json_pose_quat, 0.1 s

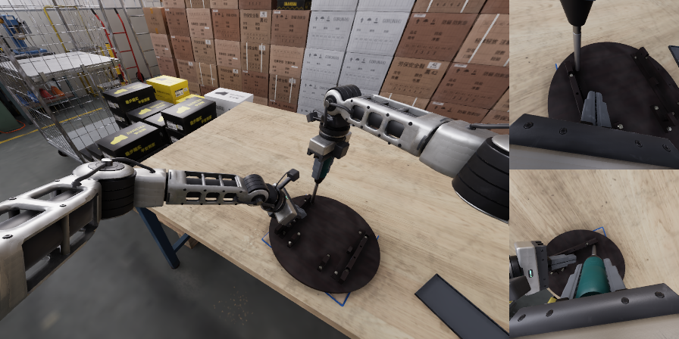R 591 -89 167, 1 1 -100, 75 -66 0, 36. L 524 -50 50, 34 -63 -70, -88 -47 -1, 0. Base. Head 11 40. Camera 122 16 543, 75 15 -64, 19 -98 0
{"right": {"position": [0.591, -0.089, 0.167], "rotation": [0.001, -0.911, -0.413, -0.006], "gripper": 0.036}, "left": {"position": [0.524, -0.050, 0.050], "rotation": [0.198, 0.789, -0.477, 0.334], "gripper": 0.000}, "base": [0.000, 0.000, 0.000], "head": [0.191, 0.698]}

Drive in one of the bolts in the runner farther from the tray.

{"right": {"position": [0.591, -0.089, 0.163], "rotation": [0.001, -0.911, -0.413, -0.004], "gripper": 0.026}, "left": {"position": [0.524, -0.049, 0.046], "rotation": [0.197, 0.790, -0.477, 0.330], "gripper": 0.005}}
